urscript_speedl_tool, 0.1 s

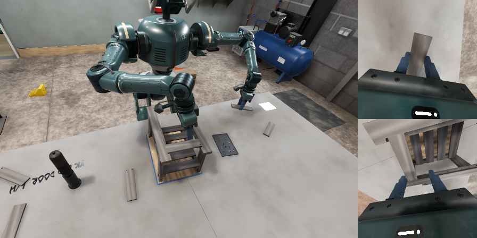R 79 474 440, 19 98 8, -31 -1 95, 58. L 472 664 864, -5 100 -2, 7 2 100, 37. Base. Camera 735, 7 69 72, 99 -10 0

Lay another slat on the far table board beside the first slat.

speedl(in_tool([-0.064, 0.189, -0.091, -0.14, -1.52, -0.08]), a=5) # right
rq_move(120) # right
speedl(in_tool([0.152, -0.077, -0.107, 0.21, 0.52, -1.52]), a=5) # left
rq_move(182) # left
set_base([0.000, 0.000, 0.00])
